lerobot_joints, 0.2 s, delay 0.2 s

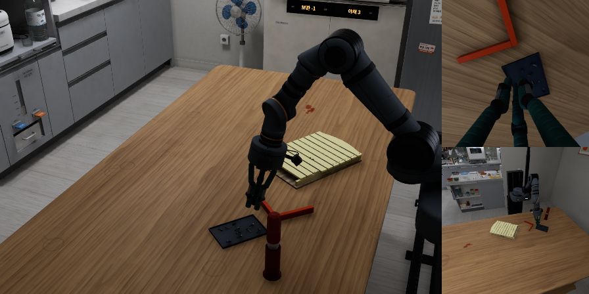R joints -31 36 36 113 17 27 -102, 591 92 69, 18 14 -97, -92 37 -11, 14. Torso joints 709. Base. Camera 192 1249 945, 34 -80 -49, -92 -39 -2
{"j1.pos": -31.2, "j2.pos": 36.5, "j3.pos": 35.9, "j4.pos": 113.3, "j5.pos": 17.2, "j6.pos": 26.8, "j7.pos": -102.3, "grip.pos": 11, "t1.pos": 708.7, "forward.pos": 0.0, "left.pos": 0.0, "turn_left.pos": 0.0}

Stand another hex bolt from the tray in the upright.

{"j1.pos": -32.8, "j2.pos": 34.8, "j3.pos": 40.7, "j4.pos": 111.3, "j5.pos": 26.1, "j6.pos": 23.9, "j7.pos": -112.9, "grip.pos": 11, "t1.pos": 708.8, "forward.pos": 0.0, "left.pos": 0.2, "turn_left.pos": 0.0}
